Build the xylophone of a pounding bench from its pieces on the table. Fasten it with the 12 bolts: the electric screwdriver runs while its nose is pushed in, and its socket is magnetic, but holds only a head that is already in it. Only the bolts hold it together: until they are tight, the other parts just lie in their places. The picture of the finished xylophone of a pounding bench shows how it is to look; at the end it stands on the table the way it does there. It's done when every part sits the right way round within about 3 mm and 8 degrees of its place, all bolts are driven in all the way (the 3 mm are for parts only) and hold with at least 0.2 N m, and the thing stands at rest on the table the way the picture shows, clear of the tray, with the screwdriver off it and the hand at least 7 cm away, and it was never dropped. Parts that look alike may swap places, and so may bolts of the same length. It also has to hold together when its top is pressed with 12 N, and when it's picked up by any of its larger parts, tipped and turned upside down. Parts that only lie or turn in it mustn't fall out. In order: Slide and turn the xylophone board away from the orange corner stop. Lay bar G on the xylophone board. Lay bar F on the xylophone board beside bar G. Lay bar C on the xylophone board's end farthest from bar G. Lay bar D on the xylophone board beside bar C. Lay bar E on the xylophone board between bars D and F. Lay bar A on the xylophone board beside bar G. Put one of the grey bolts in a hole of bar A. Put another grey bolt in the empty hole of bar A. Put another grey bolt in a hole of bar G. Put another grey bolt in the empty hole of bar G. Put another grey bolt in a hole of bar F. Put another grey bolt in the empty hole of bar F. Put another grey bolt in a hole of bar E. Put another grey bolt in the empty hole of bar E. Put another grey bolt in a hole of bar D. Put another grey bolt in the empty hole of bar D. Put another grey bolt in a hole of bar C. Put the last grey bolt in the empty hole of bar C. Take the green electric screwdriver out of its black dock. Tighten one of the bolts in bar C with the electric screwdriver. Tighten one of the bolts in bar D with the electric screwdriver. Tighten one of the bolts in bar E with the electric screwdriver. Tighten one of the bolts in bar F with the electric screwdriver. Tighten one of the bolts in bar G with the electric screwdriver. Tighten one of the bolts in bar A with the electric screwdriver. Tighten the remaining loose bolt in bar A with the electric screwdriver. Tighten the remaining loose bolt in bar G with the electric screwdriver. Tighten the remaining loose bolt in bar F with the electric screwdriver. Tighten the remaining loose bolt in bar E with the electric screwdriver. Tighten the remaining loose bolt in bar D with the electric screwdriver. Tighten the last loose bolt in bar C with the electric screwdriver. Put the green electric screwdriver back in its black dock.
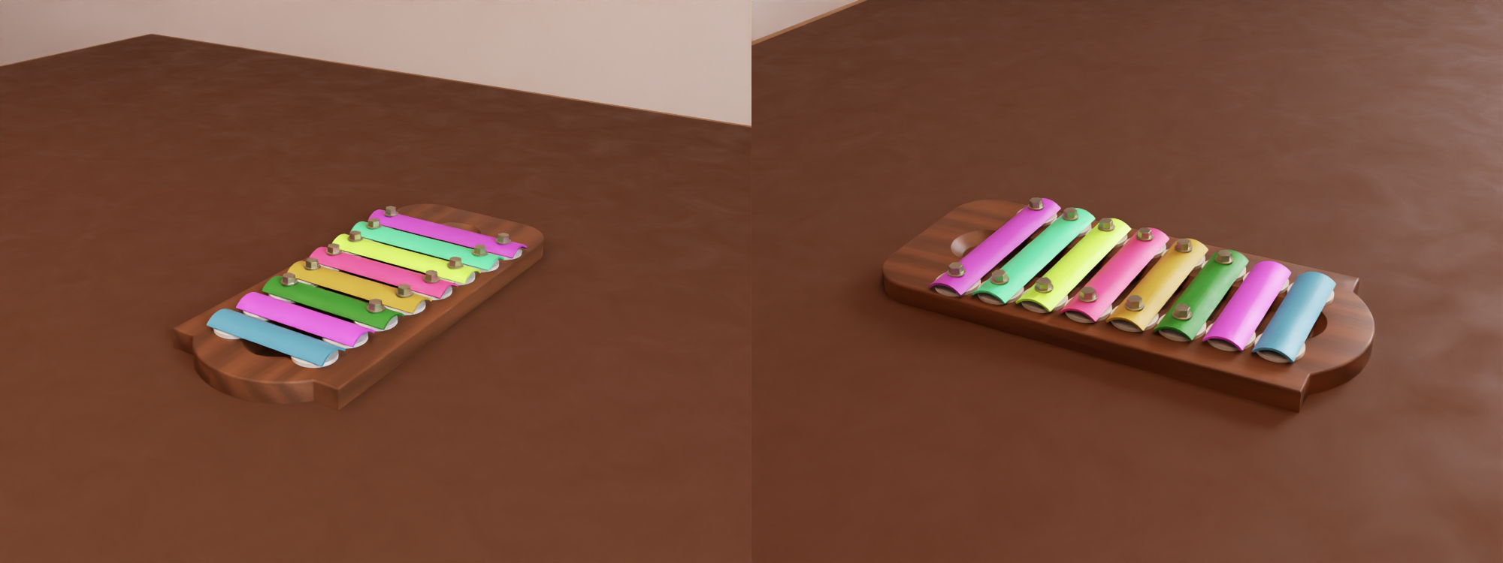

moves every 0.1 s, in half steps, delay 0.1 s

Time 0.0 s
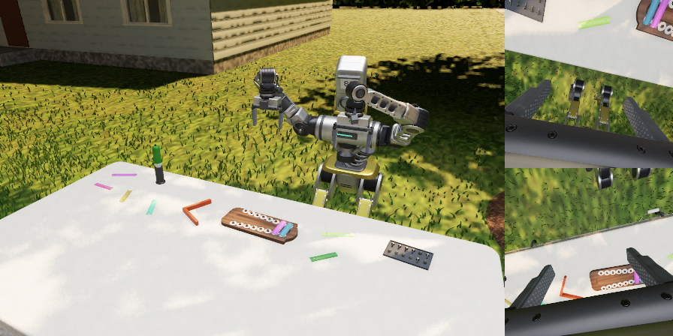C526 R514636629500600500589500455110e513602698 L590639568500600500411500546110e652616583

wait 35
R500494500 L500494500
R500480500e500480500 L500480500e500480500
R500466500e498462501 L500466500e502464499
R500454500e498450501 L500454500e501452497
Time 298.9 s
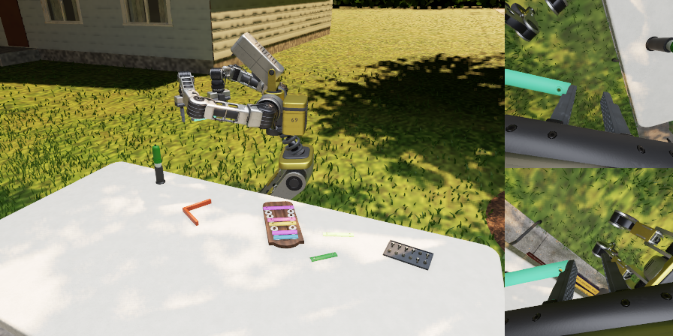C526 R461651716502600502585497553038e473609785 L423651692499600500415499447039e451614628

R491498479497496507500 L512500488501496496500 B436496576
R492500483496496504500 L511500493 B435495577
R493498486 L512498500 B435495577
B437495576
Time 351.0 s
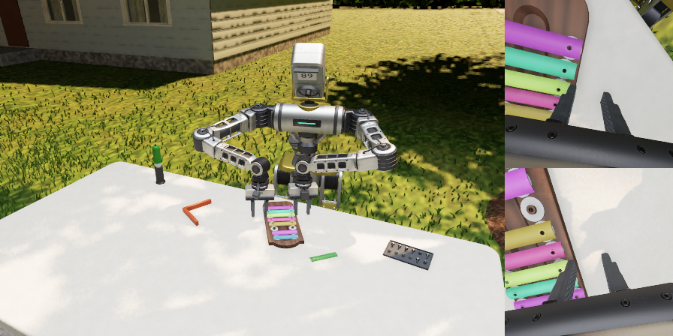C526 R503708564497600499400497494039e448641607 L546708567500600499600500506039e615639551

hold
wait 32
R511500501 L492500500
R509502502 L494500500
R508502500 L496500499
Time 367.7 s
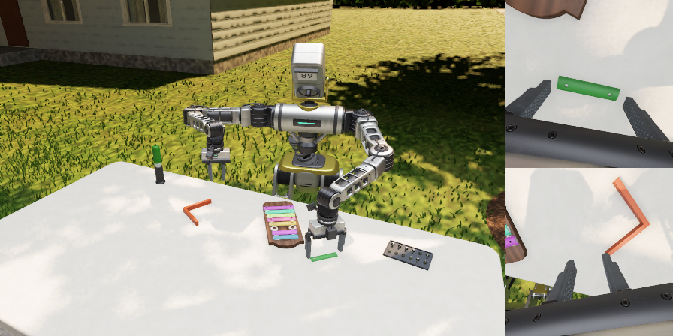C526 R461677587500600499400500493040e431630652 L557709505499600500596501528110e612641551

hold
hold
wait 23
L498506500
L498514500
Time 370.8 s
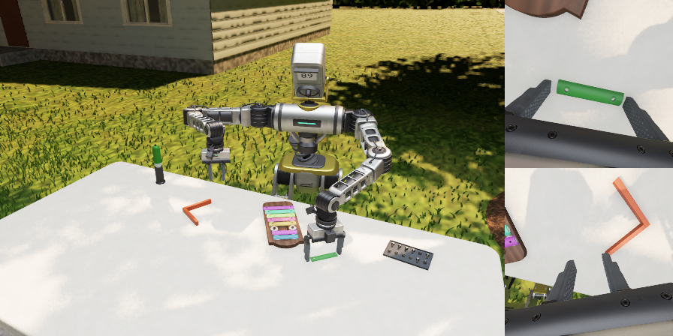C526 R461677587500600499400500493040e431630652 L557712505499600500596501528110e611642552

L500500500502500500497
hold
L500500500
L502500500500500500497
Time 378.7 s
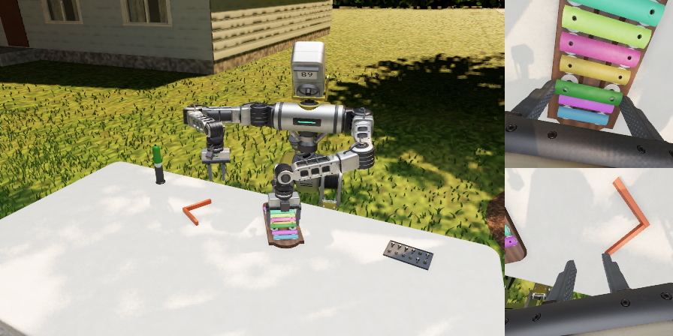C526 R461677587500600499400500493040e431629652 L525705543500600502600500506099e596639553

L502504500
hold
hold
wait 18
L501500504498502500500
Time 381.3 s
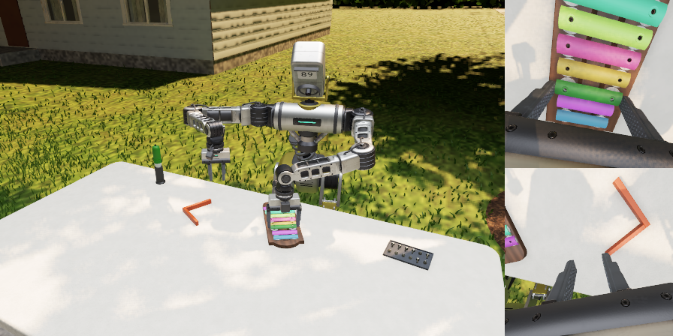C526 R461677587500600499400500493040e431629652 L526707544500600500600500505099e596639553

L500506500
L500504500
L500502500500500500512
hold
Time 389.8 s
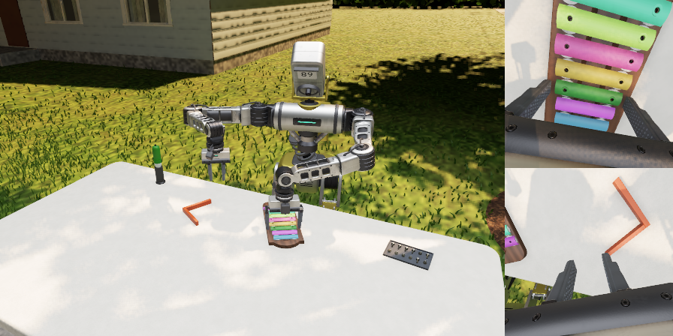C526 R461677587500600499400500493040e431629652 L526707544500600501600500505110e596639553

L500462500
L500444500
L500440502
L499448502
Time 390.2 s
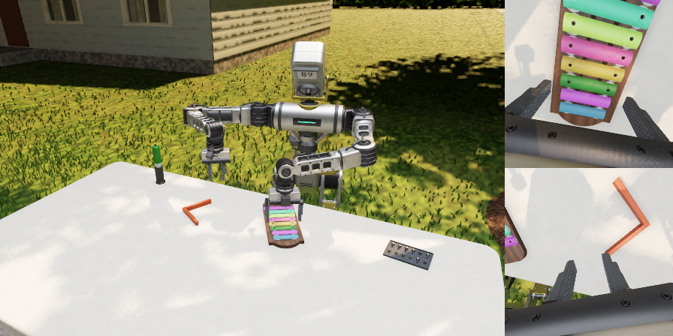C526 R461677587500600499400500493040e431629652 L526697544500600500600500505110e598634552

L499468502
hold
hold
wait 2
L500500500
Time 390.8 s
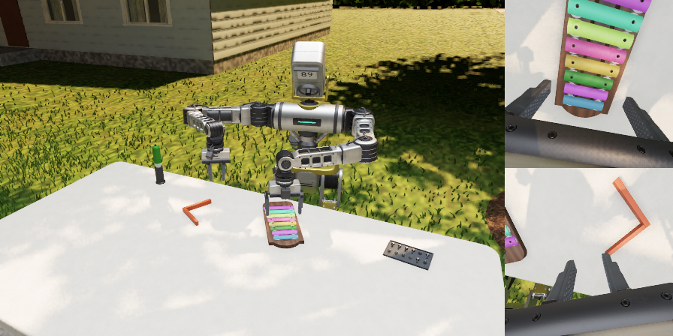C526 R461677587500600499400500493040e431629652 L526693544500600501600500505110e598632552

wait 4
B499500499
R497500505500502500500 L494500501 B491500489
R488500519500506500500 L481500507500504500500 B478501472
R477498539500510500500 L464498520500510500500 B468501459
R478498544500510500500 L461496522498510501500 B466501457
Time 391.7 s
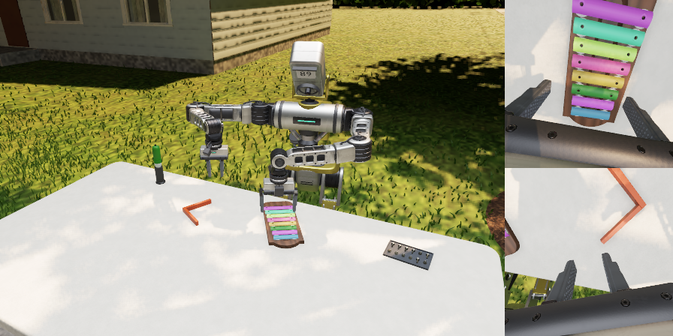C526 R457677606500600500400500505040e435629675 L516693557500600501600500494110e588632559

L478500509500506500500 B474501468
R506500487500496500500 L510502492500498500500 B489500485
R517500461500490500500 L534504478500492500500
R517502456502490499500 L535502475501490502500
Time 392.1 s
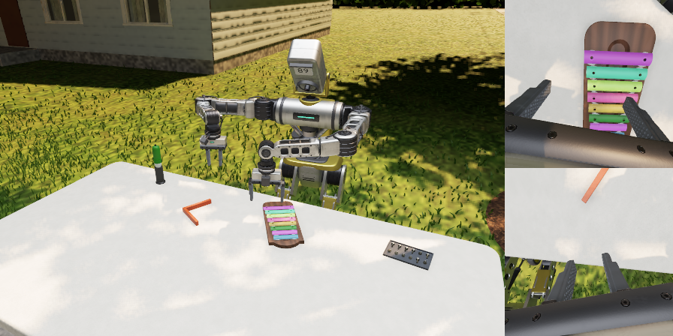C526 R456677619500600499400500509040e438629689 L513693566500600500599500488110e585632564

R512500471500494500500 L524500486501492502500
R506500489 L511498496
hold
hold
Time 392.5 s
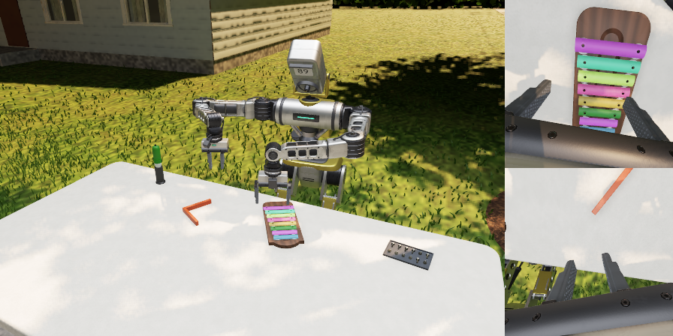C526 R458677615500600499400500507040e437629684 L516693564499600501600501492110e589632563

hold
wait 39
L506500498
L515500494500502500500
L539500480500504500500
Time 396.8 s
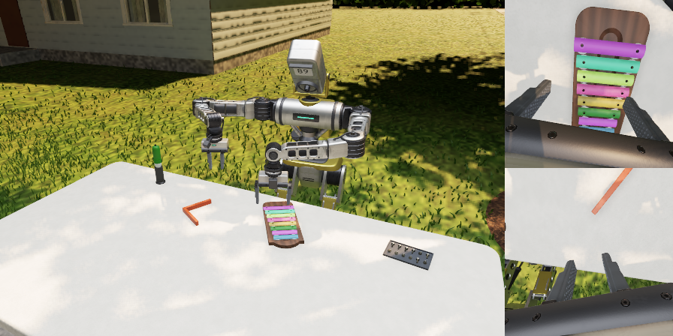C526 R458677615500600499400500507040e437629684 L518693564499600501600501491110e590632562

L566500467500508500460
L584502462500510500460
L591504464500512500460
L594504465500512500460
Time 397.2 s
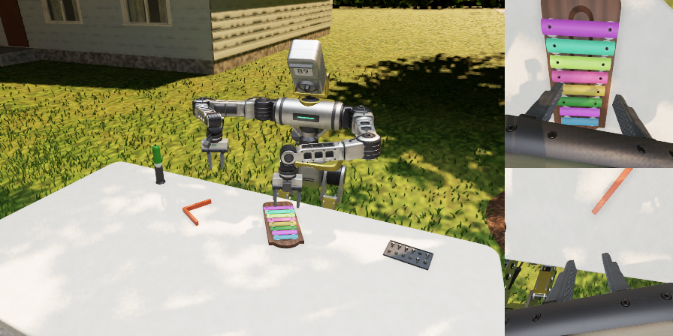C526 R458677615500600499400500507040e437629684 L535693556499600500599501484068e607632558

L595504462500512500460
L595504458499512498477
L596504455501512497500
L596502455502512499500
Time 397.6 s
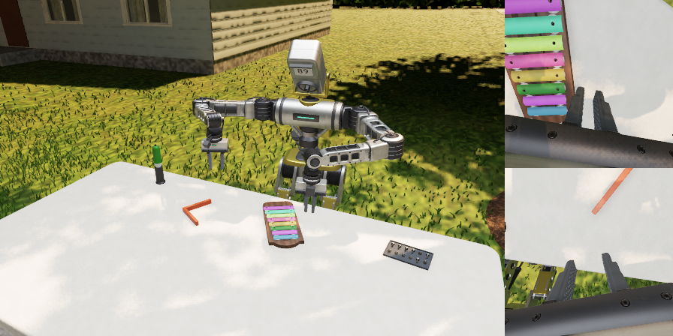C526 R458677615500600499400500507040e437629684 L556694547499600500597501475016e627632559

L596502455500512500500
L594502456500512500500
L594502456499512498500
L596500455499510498500
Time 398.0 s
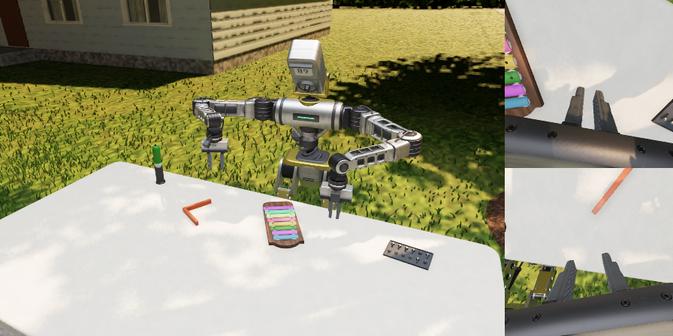C526 R458677615500600499400500507040e437629684 L577694537499600500594501466016e644632564

L597498457500510500500e559490530
L596496460500512500500
L594498460499512498500
L596500460499512498500
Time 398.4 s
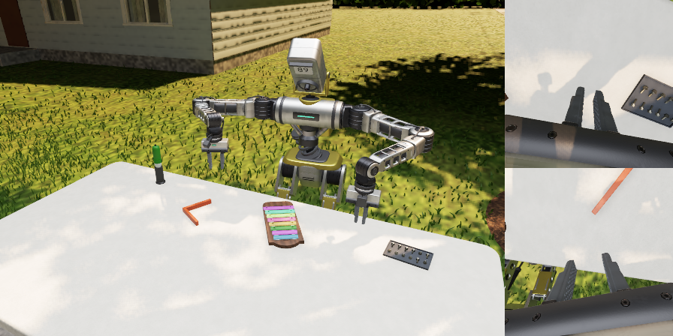C526 R458677615500600499400500507040e437628684 L598694528499600501591501458016e656630571

L598500459500512500500
L596502460500512500500
L595504458500512500500
L589502458499512498500
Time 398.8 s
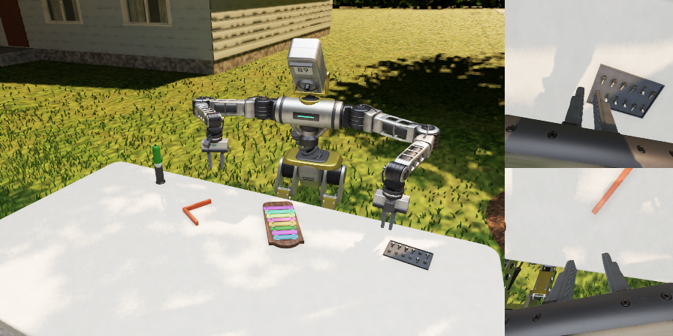C526 R458677615500600499400500507040e437628684 L620694519499600501586501450016e662631576

L581500459497510499500
L558498468498508501500
L534500482
L514502492499502498500
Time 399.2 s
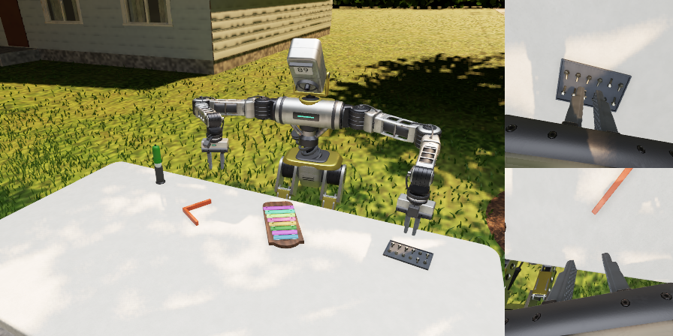C526 R458677615500600499400500507040e437628684 L633694512499600500583501445016e664631577

hold
L500500500
hold
hold
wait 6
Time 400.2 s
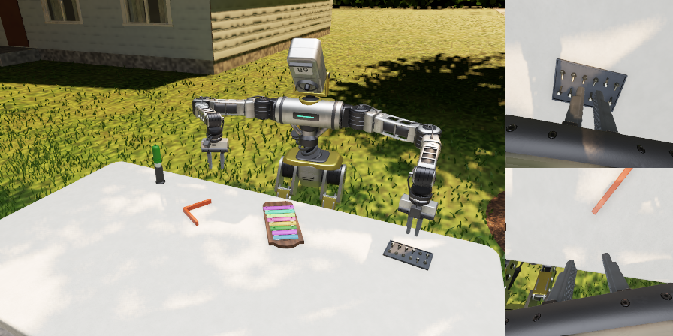C526 R458677615500600499400500507040e437628684 L634694512500600500583500445016e663631577

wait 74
Le500518500
Re500500500 Le499528503
Le499528503
Le496524501
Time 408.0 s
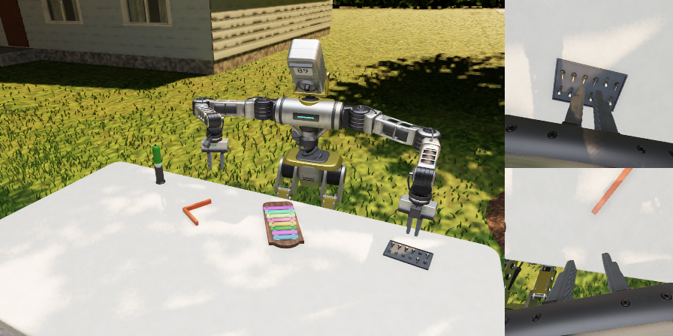C526 R458677615500600499400500507040e437628684 L634694512499600500583500445016e663635577

Le496528501
Le496526501
Le496528500
Le494528500
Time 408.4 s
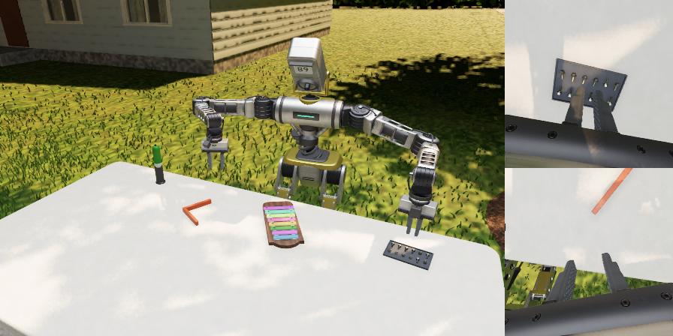C526 R458677615500600499400500507040e437628684 L634694512499600500583501445016e663642578

Le492528501
Le489528500
Le489532500
Le487532499
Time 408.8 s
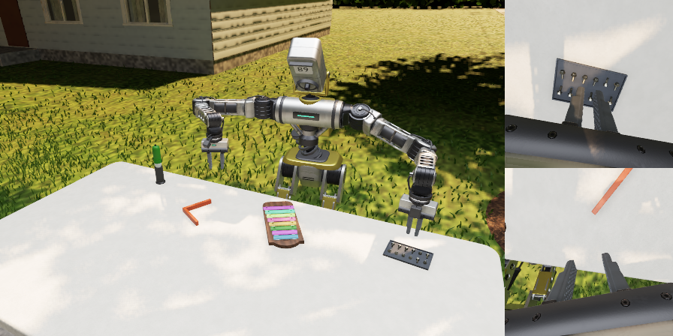C526 R458677615500600499400500507040e437628684 L634694512499600500583500445016e661648578

Le485532500
Le485530500
L501502497496500501500
L505504496491500504500
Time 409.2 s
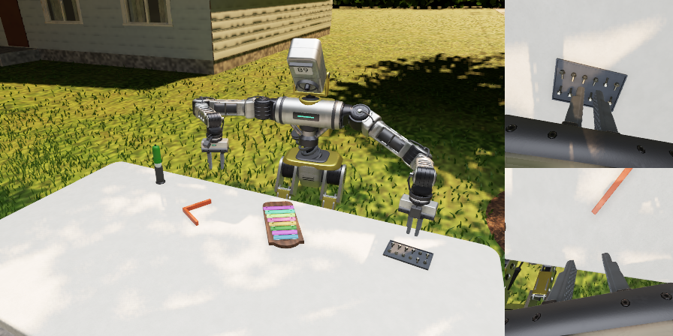C526 R458677615500600499400500507040e437629684 L634694511499600499583500445016e658654578

L512510491480500510500
L516516485468500517500
L519518482459498521500e561500566
L520516481453498523500
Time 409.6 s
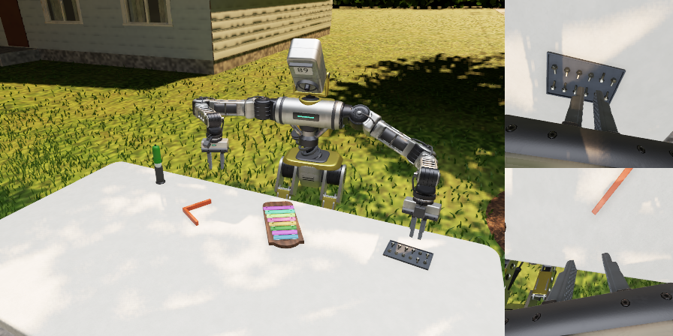C526 R458677615500600499400500507040e437629684 L637698509488597477584497445016e668654588

L520512481455500522500
L519510484459500521500e549458558
L517512484461498520500
L514510486461500520500e525490546
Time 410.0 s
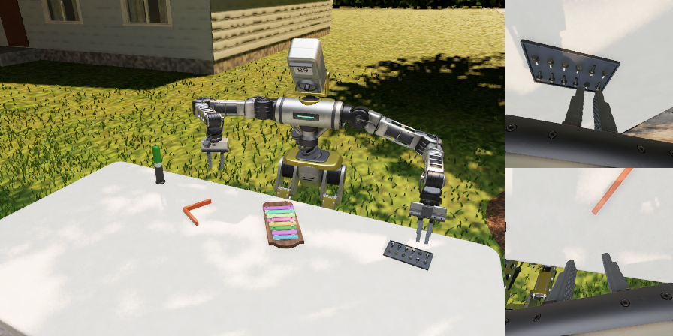C526 R458677615500600499400500507040e437628684 L641700505474581448585493448016e679647601

L514510488461500522500
L518512491464500519500
L519512493471498514500
L513518495482498509500
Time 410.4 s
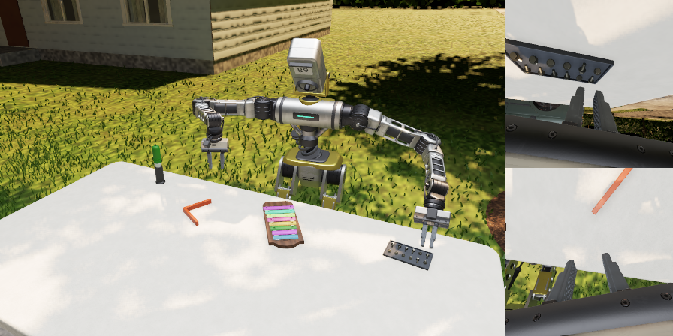C526 R458677615500600499400500507040e437629684 L644702503464560429586492450016e680655611

L505524496
L501522497498500501500
L500512500
L501508502
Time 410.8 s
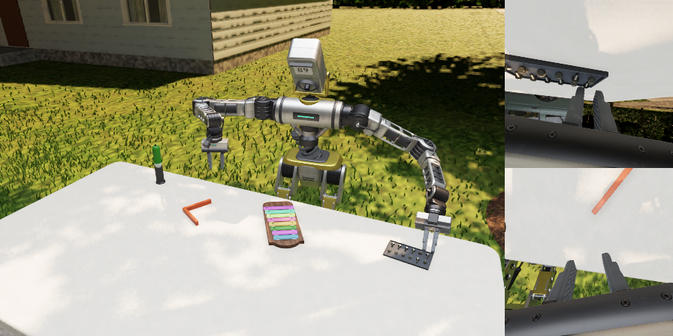C526 R458677615500600499400500507040e437629684 L645706502463557427586492450016e679659612

L501504502
hold
hold
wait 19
L500504500
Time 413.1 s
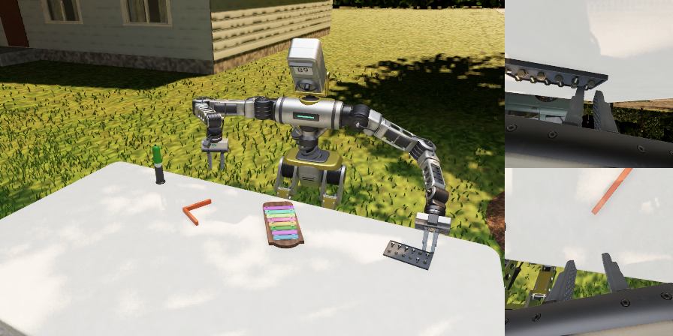C526 R458677615500600499400500507040e437629684 L645707502463557427586492450016e679659612

L502510499
L502514499
L502512499
L500506500497500499500
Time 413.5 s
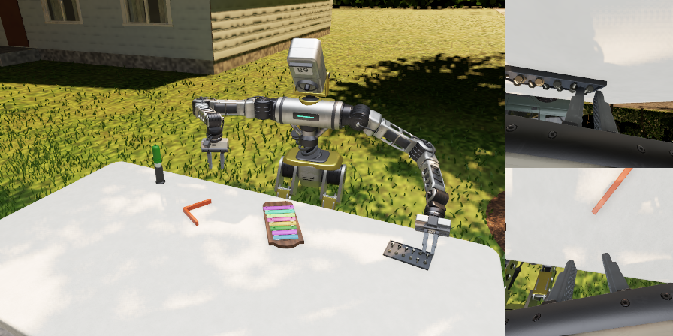C526 R458677615500600499400500507040e437629684 L646709502463557427586492450016e678661612

hold
L500502500500500500500
hold
L500500500500500500497
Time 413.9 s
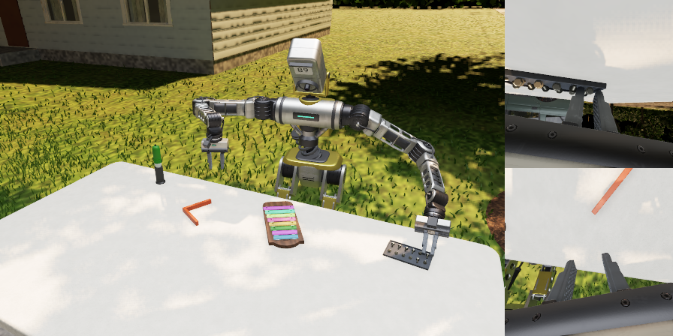C526 R458677615500600499400500507040e437629684 L646710502463557426586491450016e677662612

hold
L500500500500500500497
hold
hold
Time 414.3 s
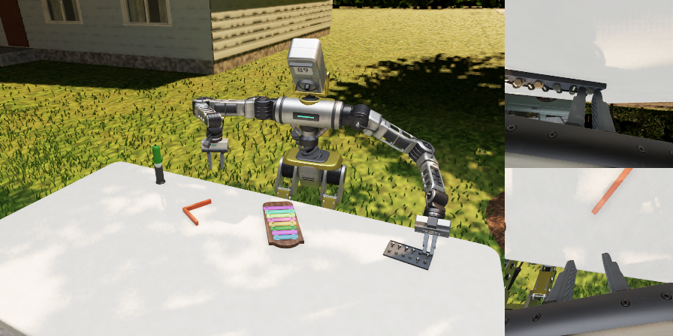C526 R458677615500600499400500507040e437629684 L646710502463557426586491450011e677662612

hold
L500500500500500500497
L500500500500500500506
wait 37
L500492500
L498482501
L496472501
L491468504500502496500
L470478512499508486500
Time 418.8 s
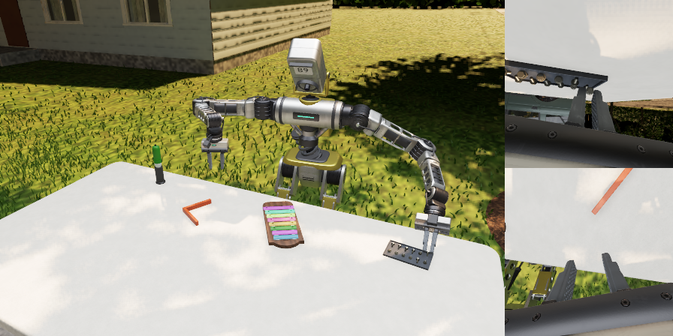C526 R458677615500600499400500507040e437629684 L645705502464557426586491450011e680657612

L446490515497514475500e506476489
L425498522498520468500
L413498526498524462500
L411498529496526458500
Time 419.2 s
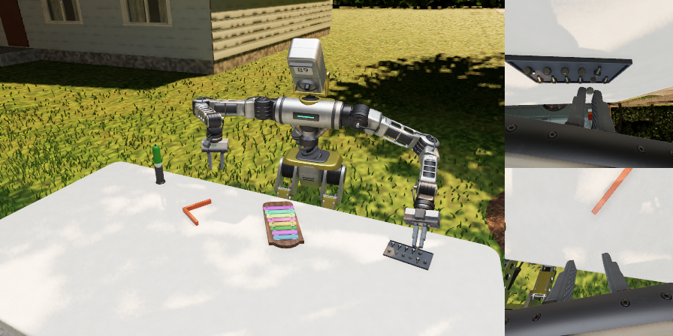C526 R458677615500600499400500507040e437629684 L632703506467563430576473440011e680655609

L409498532498528458500
L409496532499528460500
L409496530500530461500
L407496531500530461500
